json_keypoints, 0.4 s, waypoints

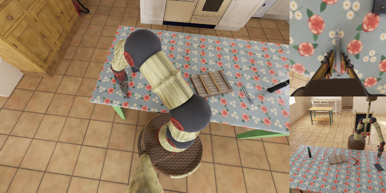R 524 192 788, 0 0 -100, 4 -100 0, 27. Base. Camera 34 175 1636, 38 -13 -91, -31 -95 0
{"arm": {"points": [523.8, 192.3, 908.4, 523.4, 215.4, 788.4, 525.1, 168.8, 788.5]}, "base": [0.0, 0.0, 0.000]}

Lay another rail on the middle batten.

{"arm": {"points": [523.5, 192.1, 901.4, 523.5, 215.3, 781.4, 525.2, 168.7, 781.4]}, "base": [0.0, 0.1, 0.000]}
